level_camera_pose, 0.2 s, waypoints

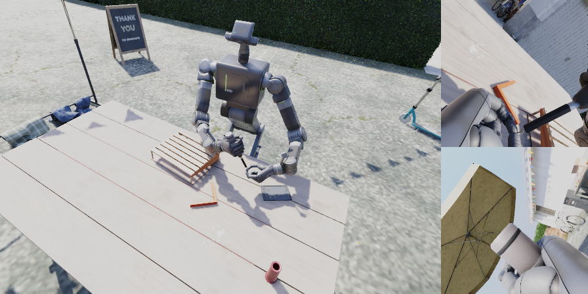R 150 635 815, 86 -51 6, -3 -16 -99, 0, tips 36 63 103, 20 35 72, 5 35 74, -9 29 69, -20 28 68. L 172 832 818, -87 12 49, 45 -22 86, 0, tips 18 -41 105, 19 -54 107, 6 -45 63, -10 -43 56, -22 -42 51. Base. Camera 948, 3 65 76, 100 -5 0
R538659454586449506497484401000t500500500i500500500m500500500r500500500l500500500 L543708454413512549545478586000t500500500i500500500m500500500r500500500l500500500 B500500500

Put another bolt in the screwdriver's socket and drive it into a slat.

R537659454586449506498485401000t498511493i501511483m501505477r499514482l498512481 L543708454414512549546478586001t500497498i501505496m500501501
